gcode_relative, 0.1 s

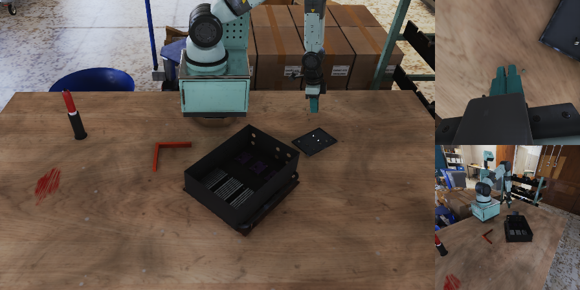R 34 400 48, 8 18 -98, 93 -37 1, 5. Camera 1176 1 897, -74 1 -67, 1 100 0

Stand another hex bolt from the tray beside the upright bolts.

G91 G1 X-11.1 Y-0.9 Z0.1 A-4.1 B1.5 C0.2 S4.9
